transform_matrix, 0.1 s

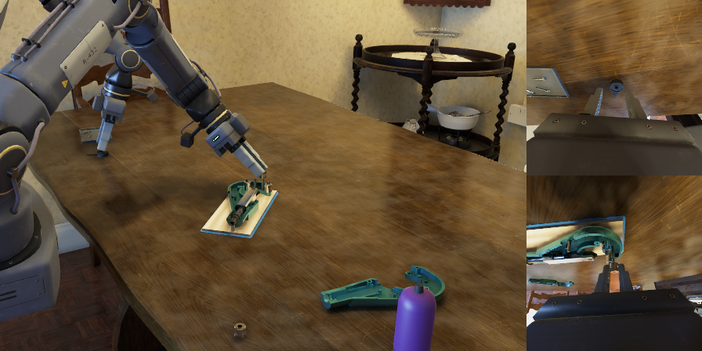R 607 -36 60, 47 -51 -72, 73 68 0, 14. L 406 374 34, -33 9 -94, -28 -96 1, 42. Base. Camera -16 -1023 511, 50 78 -37, 84 -54 1
right matrix: -0.492 0.734 0.469 0.607 0.531 0.679 -0.507 -0.036 -0.690 -0.001 -0.723 0.060; gripper: 0.014
left matrix: 0.900 -0.282 -0.331 0.406 -0.268 -0.959 0.091 0.374 -0.343 0.007 -0.939 0.034; gripper: 0.042
base: 0.000 0.000 0.000

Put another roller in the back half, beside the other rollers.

right matrix: -0.497 0.734 0.462 0.606 0.533 0.679 -0.504 -0.036 -0.684 -0.004 -0.729 0.057; gripper: 0.000
left matrix: 0.900 -0.283 -0.331 0.407 -0.268 -0.959 0.090 0.374 -0.343 0.007 -0.939 0.034
